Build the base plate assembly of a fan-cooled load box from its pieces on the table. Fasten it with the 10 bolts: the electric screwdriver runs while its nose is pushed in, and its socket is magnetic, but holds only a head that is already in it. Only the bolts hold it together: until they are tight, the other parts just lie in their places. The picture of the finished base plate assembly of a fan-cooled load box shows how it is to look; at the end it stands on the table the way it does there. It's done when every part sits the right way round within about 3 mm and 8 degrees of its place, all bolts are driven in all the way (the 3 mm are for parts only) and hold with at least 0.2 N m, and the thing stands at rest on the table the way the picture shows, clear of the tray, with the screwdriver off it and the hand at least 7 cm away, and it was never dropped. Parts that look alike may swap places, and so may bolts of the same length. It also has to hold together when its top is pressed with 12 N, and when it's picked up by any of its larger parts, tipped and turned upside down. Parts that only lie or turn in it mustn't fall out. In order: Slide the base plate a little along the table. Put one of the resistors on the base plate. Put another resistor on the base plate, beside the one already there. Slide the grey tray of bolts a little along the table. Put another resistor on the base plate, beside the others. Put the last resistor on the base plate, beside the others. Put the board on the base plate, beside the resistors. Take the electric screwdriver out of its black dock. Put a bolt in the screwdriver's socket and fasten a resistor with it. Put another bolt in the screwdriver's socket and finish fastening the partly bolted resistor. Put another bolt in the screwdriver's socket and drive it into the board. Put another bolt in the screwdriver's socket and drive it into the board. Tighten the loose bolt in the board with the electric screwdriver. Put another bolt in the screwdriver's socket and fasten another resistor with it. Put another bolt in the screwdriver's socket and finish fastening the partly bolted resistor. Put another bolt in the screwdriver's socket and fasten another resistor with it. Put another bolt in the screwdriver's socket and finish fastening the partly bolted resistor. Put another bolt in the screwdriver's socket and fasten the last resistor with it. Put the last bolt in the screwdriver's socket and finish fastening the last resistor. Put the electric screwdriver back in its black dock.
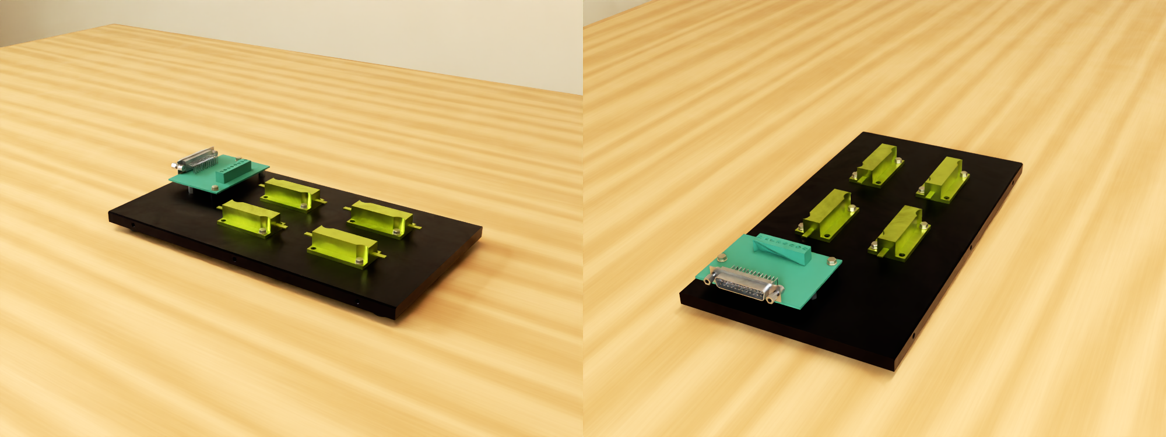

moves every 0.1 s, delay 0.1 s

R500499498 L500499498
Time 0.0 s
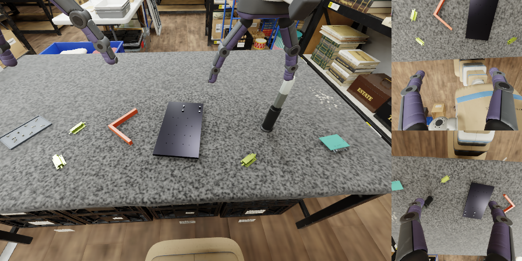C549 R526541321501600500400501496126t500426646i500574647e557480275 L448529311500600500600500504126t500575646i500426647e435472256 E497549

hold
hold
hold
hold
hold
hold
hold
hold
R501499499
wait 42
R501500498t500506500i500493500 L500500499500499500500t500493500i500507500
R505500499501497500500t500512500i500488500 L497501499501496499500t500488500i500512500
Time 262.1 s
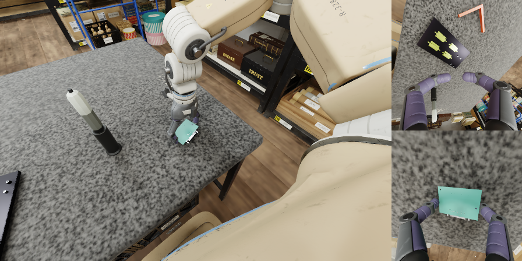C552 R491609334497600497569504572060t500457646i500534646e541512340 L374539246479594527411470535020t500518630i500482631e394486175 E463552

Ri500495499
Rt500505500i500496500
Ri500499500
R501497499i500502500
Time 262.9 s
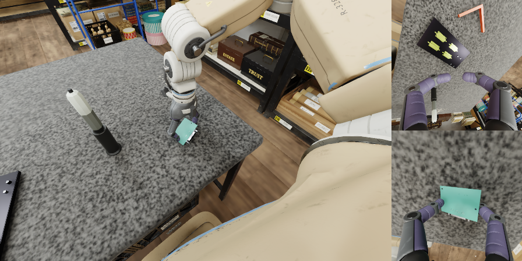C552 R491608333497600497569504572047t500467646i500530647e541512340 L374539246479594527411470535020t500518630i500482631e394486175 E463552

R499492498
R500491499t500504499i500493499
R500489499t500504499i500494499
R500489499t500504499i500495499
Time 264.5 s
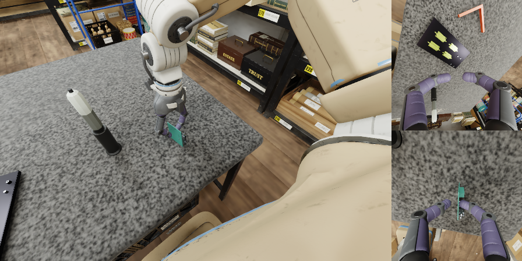C552 R483596326497600497569504572014t500481645i500512645e536505335 L374539246479594527411470535020t500518630i500482631e394486175 E463552

R499501497t500503500
R499503496
R498504495t500500501i500507502
R496506494
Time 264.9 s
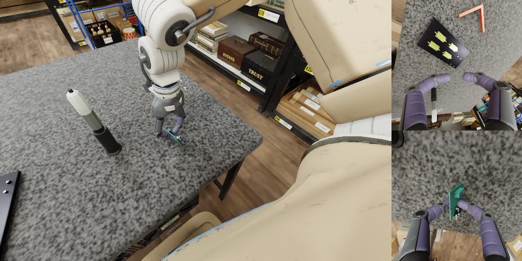C552 R482597325497600497569504572010t500483645i500510644e534505335 L374539246479594527411470535020t500518630i500482631e394486175 E463552

R495507493t500498501i500507502
R495507492
R496507493t500496500i500505500
R498508495
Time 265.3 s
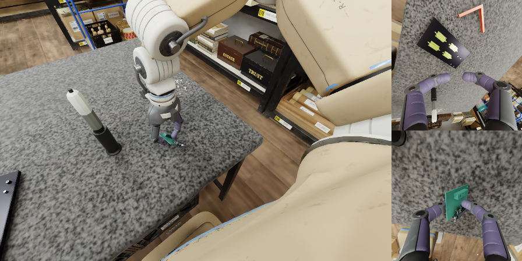C552 R480601322497600497569504572019t500481646i500517647e531507334 L374539246479594527411470535020t500518630i500482631e394486175 E463552

R499509498t500494500i500507500
R500509499
R500509499t500491500i500510500
R501507500
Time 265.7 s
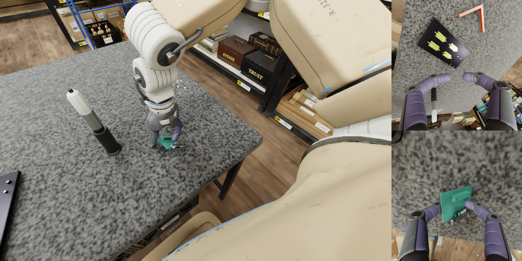C552 R479605321497600497569504572033t500475646i500524647e528510335 L374539246479594527411470535020t500518630i500482631e394486175 E463552

R502505501t500491500i500509500
R503504501t500490500i500510500
R503503502t500491500i500510500
R503502502t500489500i500512500
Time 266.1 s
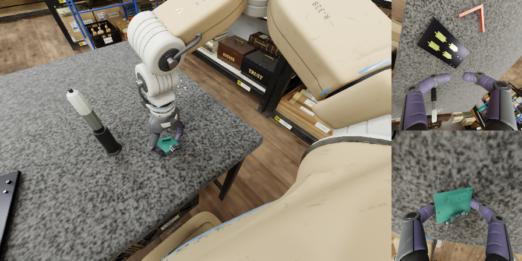C552 R479608321497600497569504572057t500462646i500536647e528512335 L374539246479594527411470535020t500518630i500482631e394486175 E463552

R502502502
R501501500t500491500i500510500
R500500499t500492500i500509500
R500500497t500493500i500508500
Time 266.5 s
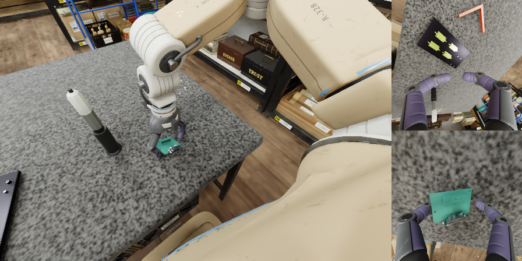C552 R479609322497600497569504572080t500451646i500548647e528513336 L374539246479594527411470535020t500518630i500482631e394486175 E463552

R499500497t500493500i500508500
R499499497
R499496497t500495500i500505500
R500492497
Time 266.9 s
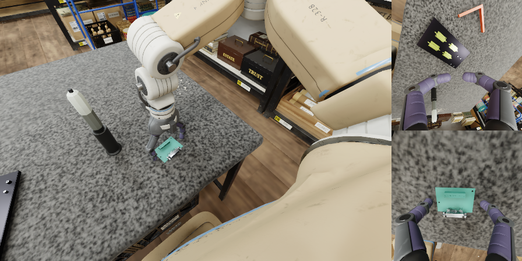C552 R478609321497600497569504572097t500443646i500556647e527513335 L374539246479594527411470535020t500518630i500482631e394486175 E463552

R500484497
R500474499e504482494
R501470500
R501474500
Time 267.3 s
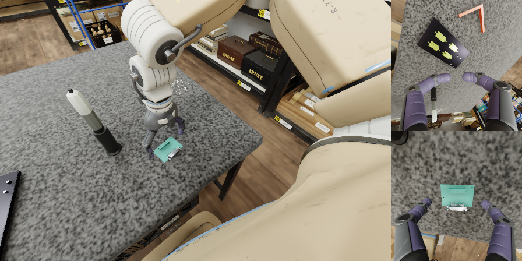C552 R478601320497600497569504572101t500440646i500558647e528509334 L374540246479594527411470535020t500518630i500482631e394486175 E463552

R501483499
R501492500
hold
hold
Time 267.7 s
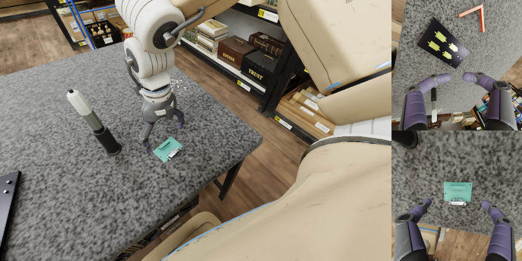C552 R478596320497600497569504572101t500440646i500558647e530504332 L374540246479594527411470535020t500518630i500482631e394486175 E463552

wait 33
R502498499t500501500
R502495500
R501492500501502500500t500512500i500491500
R500490500502507500500t500512500i500489500
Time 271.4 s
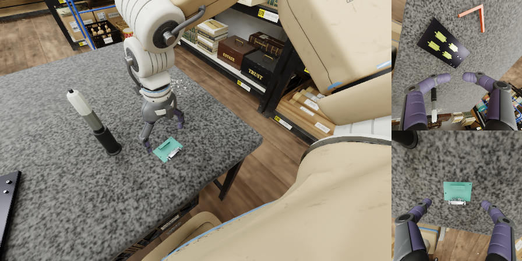C552 R478595320497600497569504572101t500441646i500558647e530504332 L374540246479594527411470535020t500518630i500482631e394486175 E463552

R500489500503513500500i500489500
R500490500505520500500t500504500i500489500
R499493500506527499500t500503500i500489500
R498498500508535499500t500505500i500489500
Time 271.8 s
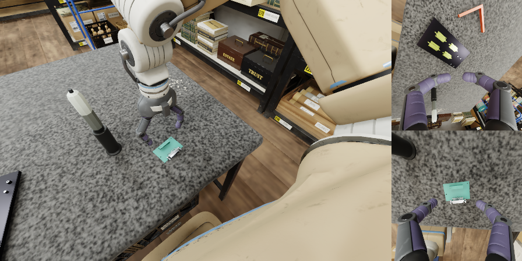C552 R478591321497600502581501558076t500453646i500546647e529501330 L374540246479594527411470535020t500518630i500482631e394486175 E463552

R497502501510540499500t500507500i500488500e477497485
R497503501510541499500t500508500i500488500e475495480
R497503500510541500500t500511500i500488500e474496477
R497504501510541500500t500512500i500488500e473499477
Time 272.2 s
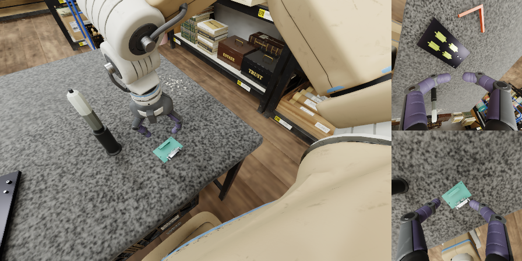C552 R476591321504599515600495506054t500461646i500532647e521500325 L374540246479594527411470535020t500518630i500482631e394486175 E463552

R497504501510539499500t500512500i500494500e473500475
R498506501509535499500t500506500
R498508501507530500500t500504499i500492498e479510487
R499509501505522500500t500503499i500491498
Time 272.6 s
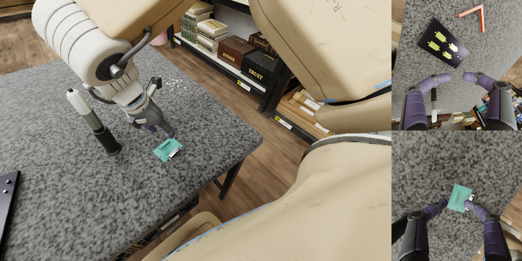C552 R475593322516596523587497451031t500474646i500522647e510500315 L374539246479594527411470535020t500518630i500482631e394486176 E463552

R500509501504514500500t500503499
R501508500502507500500t500503499
R502505500t500503501i500505501
R502502500t500502501
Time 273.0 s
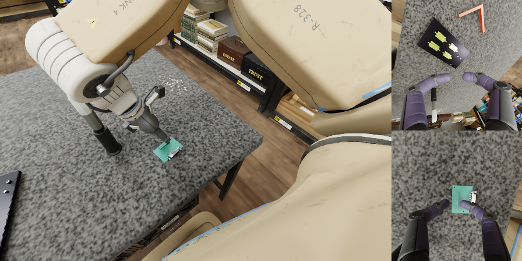C552 R475598322522595524573500432019t500478645i500514645e505504314 L374540246479594527411470535020t500518630i500482631e394486175 E463552

hold
Ri500503501
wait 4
R501499499
hold
hold
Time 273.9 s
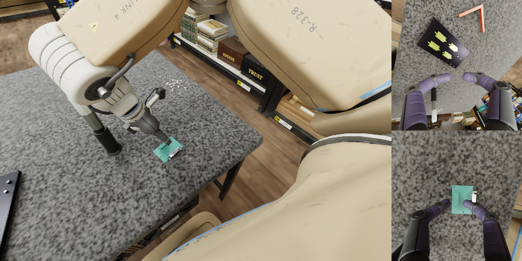C552 R475599322522595524573500432024t500480646i500520647e505505314 L374540246479594527411470535020t500518630i500482631e394486175 E463552

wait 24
R501500500
R501503500
R502507500
R502512500501500501500
R502515500
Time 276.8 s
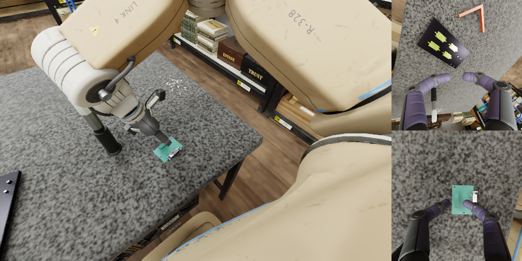C552 R475601322522595524573500432024t500480646i500520647e505506314 L374540246479594527411470535020t500518630i500482631e394486175 E463552

R501515500
R501512499500499500500
R501508499
R501504499
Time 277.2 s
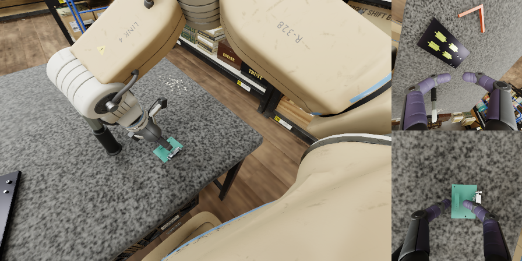C552 R475607322522594525573501432024t500480646i500520647e503510315 L374540246479594527411470535020t500518630i500482631e394486175 E463552

hold
hold
R502499500
hold
hold
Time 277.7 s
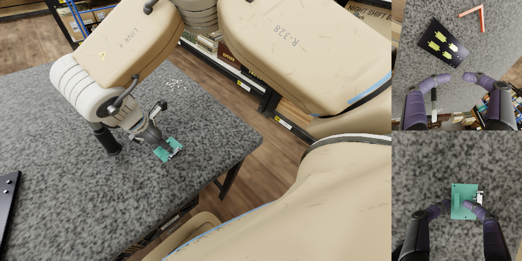C552 R475608322521594525573501432024t500480646i500520647e502511315 L374540246479594527411470535020t500518630i500482631e394486175 E463552

hold
R501500500
R501502501
R501504500
R501499500
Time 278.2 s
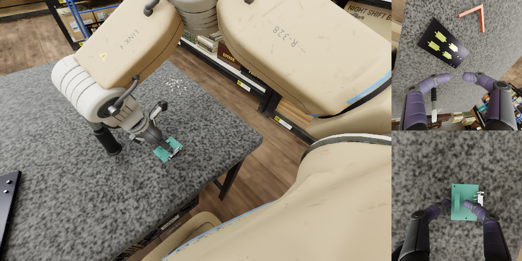C552 R475609323522594525573501432024t500480646i500520647e502512315 L374540246479594527411470535020t500518630i500482631e394486175 E463552

hold
hold
R502499499
hold
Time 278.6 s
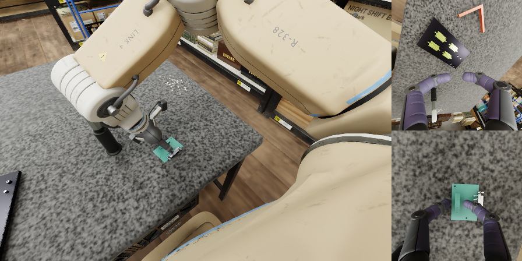C552 R475609323522594525573501432024t500480646i500520647e502512315 L374540246479594527411470535020t500518630i500482631e394486175 E463552

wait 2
Rt500505500i500495500
hold
Rt500505500i500495500
Rt500505500i500495500
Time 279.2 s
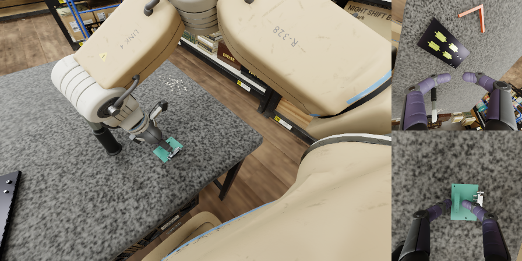C552 R475609322521594525573501432017t500483646i500517647e502511315 L374540246479594527411470535020t500518630i500482631e394486175 E463552

Rt500505500i500495500
Rt500505500i500495500
Rt500501500i500495500
Rt500503499i500496498
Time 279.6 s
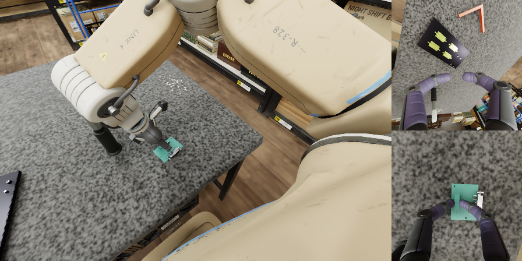C552 R475609322521594525573501432007t500488647i500512647e502511315 L374540246479594527411470535020t500518630i500482631e394486175 E463552

Rt500507496i500490495
Rt500511495i500485493
Rt500511495i500484493
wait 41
R501497500
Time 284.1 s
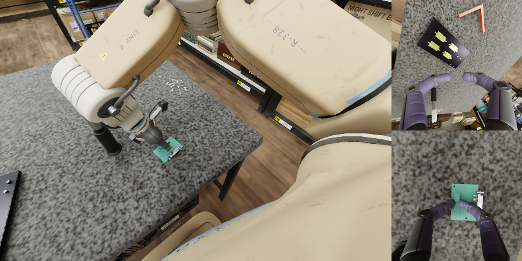C552 R475609322521594525573501432004t500490646i500511646e502512315 L374540246479594527411470535020t500518630i500482631e394486175 E463552

R501494500
R502489499
R504484498
R506478496
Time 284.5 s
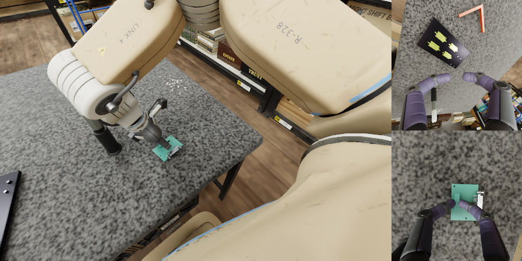C552 R475606322521594525574501432004t500490646i500511646e503510315 L374540246479594527411470535020t500518630i500482631e394486175 E463552

R509473493e509480496
R513471490e512473492
R516470488
R516471488
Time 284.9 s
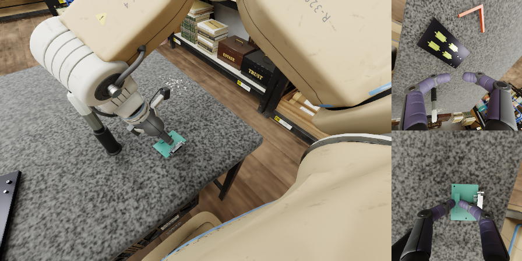C552 R479595319521595525574502432004t500490646i500511646e507501314 L374540246479594527411470535020t500518630i500482631e394486175 E463552

R514475489e513480493
R511482491
R508487494e506487492
R505493496
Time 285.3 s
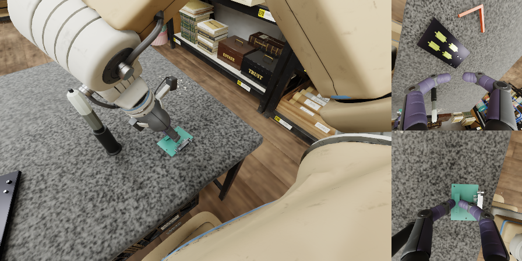C552 R483586315521595525574502432004t500490646i500511646e513492311 L374539246479594527411470535020t500518630i500482631e394486176 E463552

hold
hold
hold
R502498500
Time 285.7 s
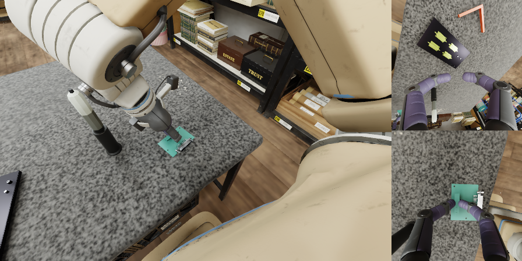C552 R484585314521594525574501432004t500490646i500511646e514490310 L374540246479594527411470535020t500518630i500482631e394486176 E463552

hold
B500504500
R501499500 B500511500
B500519500
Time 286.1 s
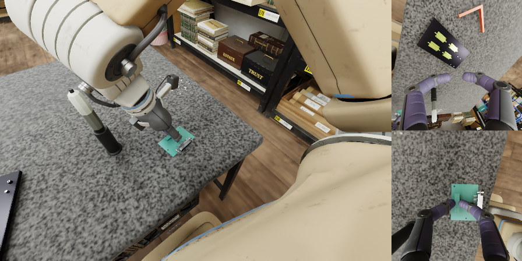C552 R484585314521595525573501432004t500490646i500511646e514490310 L374539246479594527411470535020t500518630i500482631e394486175 E463552

B500526500
B500534500
B500541501
B501548501
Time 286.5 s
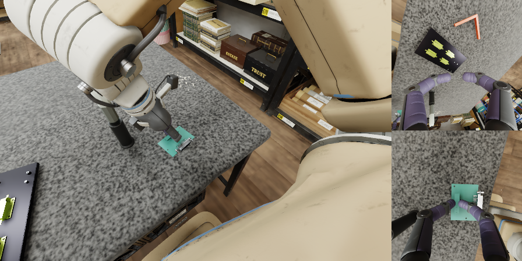C552 R484585314521595525574501432004t500490646i500511646e516490311 L374540246479594527411470535020t500518630i500482631e395486176 E463552

B501553500
B500558500
B500563501
B500567501
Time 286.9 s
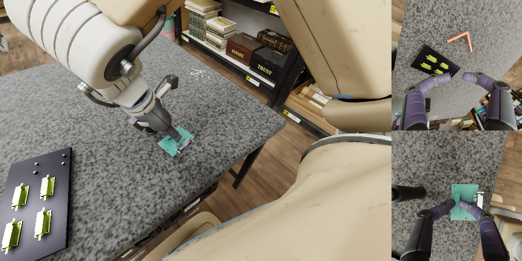C552 R484585314521595525573501432004t500490646i500511646e517490311 L374540246479594527411470535020t500518630i500482631e396486177 E463552

B500568501
B501571500
B501574500
B500573501
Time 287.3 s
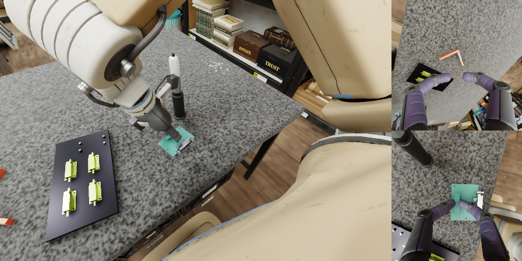C552 R484585314521594525573501432004t500490646i500511646e517490312 L374540246479594527411470535020t500518630i500482631e397486177 E463552

B500572501
B500571501
B500568500
B501565500
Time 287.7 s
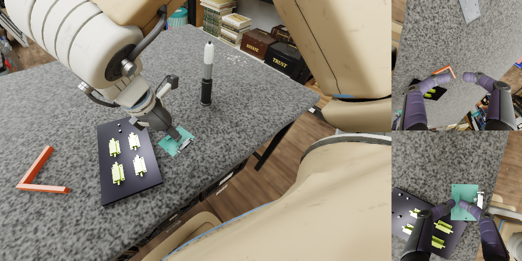C552 R484585314521594525573501432004t500490646i500511646e517490312 L374540246479594527411470535020t500518630i500482631e397486178 E463552

B501560501
B500554501
B500548500
B500542500
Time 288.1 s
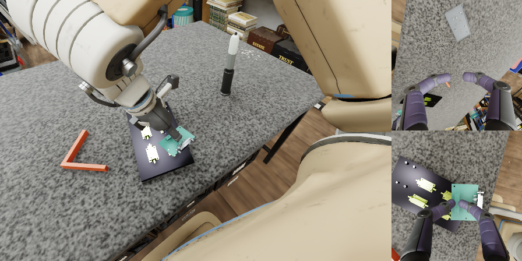C552 R484585315522594525573501432004t500490646i500511646e517490312 L374540247480594527411470535020t500518630i500482631e397486177 E463552

B500535500
B500529500
B500520500
B500512500
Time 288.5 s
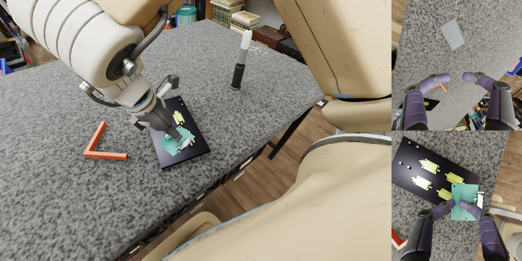C552 R484585315522594525573501432004t500490646i500511646e516490311 L374540247480594528411470535020t500518630i500482631e396486177 E463552

hold
hold
hold
hold
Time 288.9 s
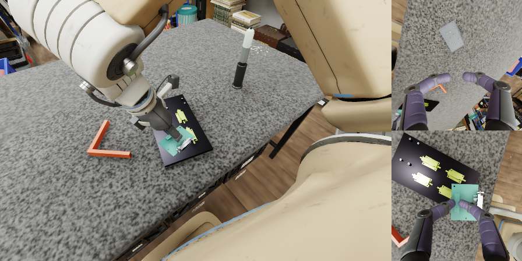C552 R484585315521595525573501432004t500490646i500511646e514490310 L374540247479594527411470535020t500518630i500482631e394486176 E463552

hold
hold
hold
hold
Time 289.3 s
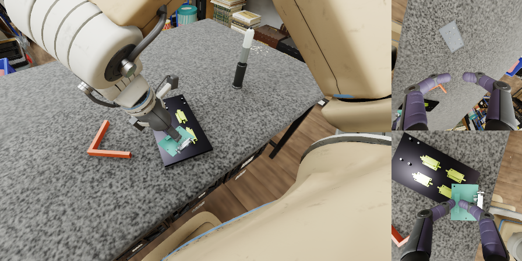C552 R484585314521594525574501432004t500490646i500511646e514490310 L374540246479594527411470535020t500518630i500482631e394486175 E463552

hold
hold
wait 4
R501499501500503501500
R501499503500506502500
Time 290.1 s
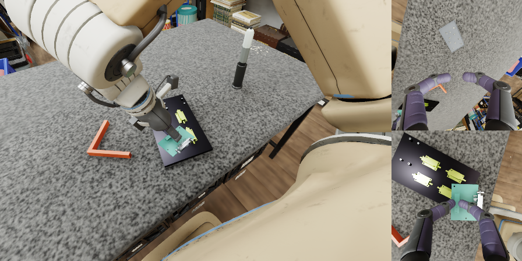C552 R484585314521594525573501432004t500490646i500511646e514490310 L374540246479594527411470535020t500518630i500482631e394486175 E463552

R502499507500511505500
R502500510499517507500
R502501513499524509500
R501501515499528510500
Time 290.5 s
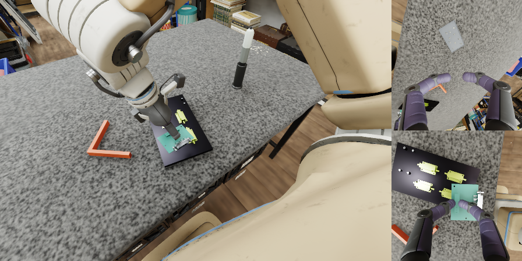C552 R484585318519596520558506418004t500490646i500511646e517491314 L374540246479594527411470535020t500518630i500482631e394486176 E463552

R500500517499531510500
R501500518498532510500
R501500518498533509500
R501501517497534509500e517509517
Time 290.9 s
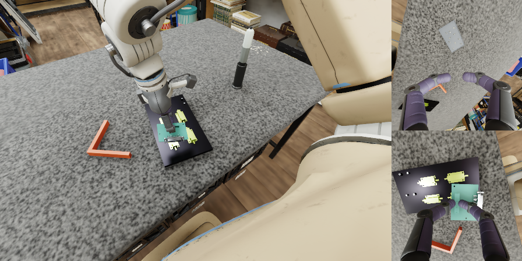C552 R484586325511599511514509401004t500490646i500511646e525495323 L374540246479594527411470535020t500518630i500482631e394486175 E463552

R500501517497534508500
R501502517497534507500
R501501518496534506500
R501500518496534506500
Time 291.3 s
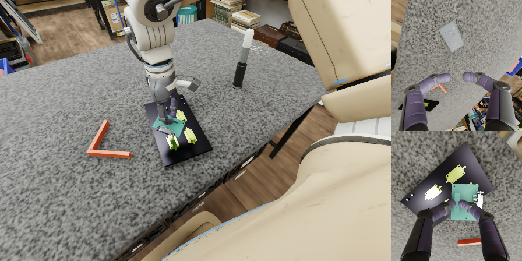C552 R483587332504600502464503407004t500490646i500511646e532499330 L374540246479594527411470535020t500518630i500482631e394486175 E463552

R501500518496534505500
R502501517495534505500
R501501517495535504500
R501502516495534503500e509510507
